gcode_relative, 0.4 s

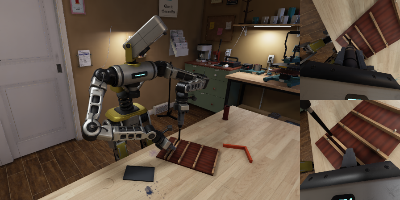R 378 31 35, 17 71 -69, 97 -23 1, 0. L 341 124 163, 0 -1 -100, 87 -50 1, 29. Base. Camera 981 -655 679, -71 60 -36, 64 77 0

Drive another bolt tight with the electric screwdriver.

T1 G91 G1 X0.0 Y0.0 Z0.0 A0.0 B0.0 C0.0 S0.4
T2 G91 G1 X0.5 Y-0.4 Z-2.2 A0.0 B0.0 C0.0 S0.4
